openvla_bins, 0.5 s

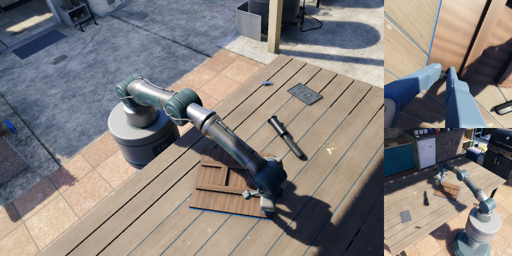R 277 279 1038, 19 54 82, 19 -84 51, 16. Base. Camera 1770, -15 -68 -72

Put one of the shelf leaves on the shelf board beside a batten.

128 129 130 128 128 128 1 128 128 128
